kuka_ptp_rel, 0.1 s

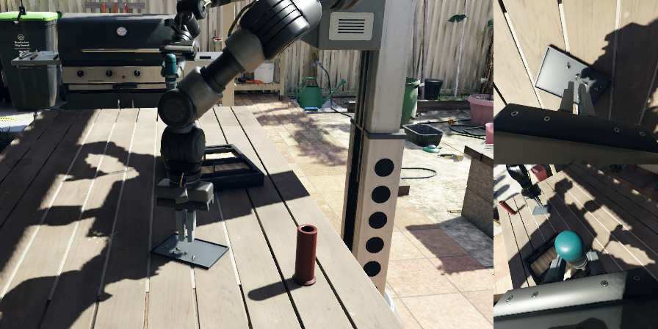R joints 84 39 -103 109 -25 -4 -100, 542 -60 300, 23 73 -64, 96 -30 0, 36. L joints 70 54 -115 70 -47 2 4, 469 531 44, 0 0 -100, 97 -26 0, 9. Torso joints 857. Base. Camera 407 1458 543, -7 -94 -34, -100 7 2

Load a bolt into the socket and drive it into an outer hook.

R: GRIP(26.5)
L: PTP_REL {A1 -0.20, A2 -0.02, A3 0.00, A4 -0.11, A5 0.19, A6 0.01, A7 -0.06}
L: GRIP(9.5)
